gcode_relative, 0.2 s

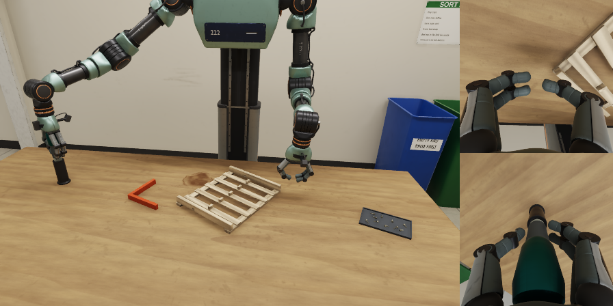R 403 -638 130, 0 0 -100, 46 89 0, 37, tips 0 -27 145, 12 27 146, -12 27 146. L 349 249 57, -8 -7 -99, 12 -99 6, 16, tips 0 17 130, 12 -16 131, -12 -16 130. Base. Camera 1302 137 605, -90 -12 -43, -13 99 1

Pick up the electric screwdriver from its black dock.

T1 G91 G1 X0.0 Y0.0 Z0.0 A0.0 B0.0 C0.0 S29.7
T1 M100 (thumb) 0.0 3.4 0.0
T1 M100 (index) 0.0 -2.5 0.0
T1 M100 (middle) 0.0 -2.5 0.0
T2 G91 G1 X0.0 Y0.0 Z0.0 A0.0 B0.0 C0.0 S16.3
